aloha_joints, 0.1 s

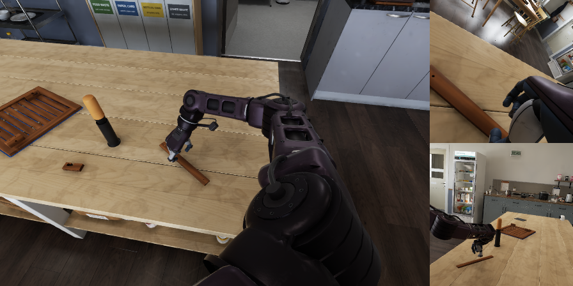R joints 42 61 -53 76 107 -69 -87, 453 -315 800, 5 -4 -100, 7 100 -3, 22, tips 13 15 90, 14 63 91, 5 37 62, -9 34 55, -18 33 49. Torso joints 653. Base. Head -51 50. Camera 99 -63 1369, 41 -50 -77, -77 -63 0
[0.726, 1.064, -0.933, 1.327, 1.862, -1.212, -1.526, 0.27, 0.013, 0.015, 0.090, 0.014, 0.063, 0.091, 0.005, 0.037, 0.062, -0.009, 0.034, 0.055, -0.018, 0.033, 0.049, 0.653, 0.000, 0.000, 0.000, -0.885, 0.873]

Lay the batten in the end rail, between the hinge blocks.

[0.692, 1.030, -0.935, 1.280, 1.852, -1.180, -1.569, 0.12, 0.014, 0.024, 0.088, 0.015, 0.054, 0.088, 0.005, 0.037, 0.059, -0.009, 0.034, 0.052, -0.017, 0.033, 0.047, 0.653, 0.000, 0.000, 0.000, -0.885, 0.873]
